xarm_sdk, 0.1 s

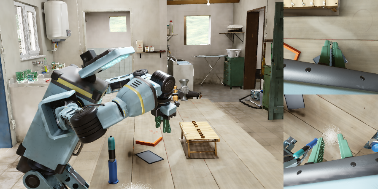R 476 -337 1064, -1 33 -94, 65 -71 -26, 32. L 536 13 929, 29 13 -95, -20 -96 -20, 6. Base. Camera 412 -1387 1416, -1 98 -20, 100 1 -3
right.set_servo_cartesian([476.1, -337.3, 1064.2, -164.6, -12.2, 39.1])
right.set_gripper_position(246)
left.set_servo_cartesian([536.0, 12.7, 928.8, -168.3, -14.3, -14.9])
left.set_gripper_position(48)
base.move(0.0, 0.0, 0.0)

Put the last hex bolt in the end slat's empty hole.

right.set_servo_cartesian([476.1, -337.0, 1064.2, -164.6, -12.1, 39.1])
left.set_servo_cartesian([570.2, 11.0, 932.6, -170.9, -28.3, -10.0])
left.set_gripper_position(1)
base.move(0.0, 0.2, 0.0)
